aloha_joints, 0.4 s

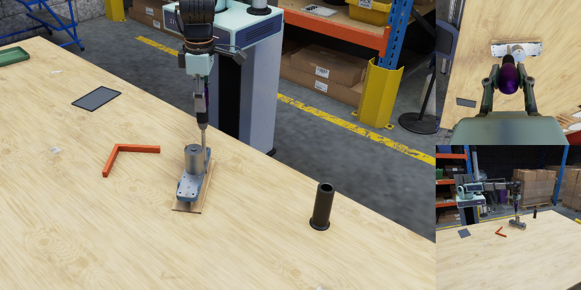R joints -43 98 110 110 1 -97 99, 539 467 234, -1 3 -100, 83 56 1, 34. Torso joints 640. Base. Camera 1174 1113 753, -59 -56 -58, -68 73 0
[-0.751, 1.705, 0.110, 0.110, 0.024, -1.699, 1.732, 0.35, 0.640, 0.000, 0.000, 0.000]

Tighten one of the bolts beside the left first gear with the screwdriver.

[-0.751, 1.690, 0.109, 0.109, 0.024, -1.684, 1.731, 0.00, 0.640, 0.000, 0.000, 0.000]
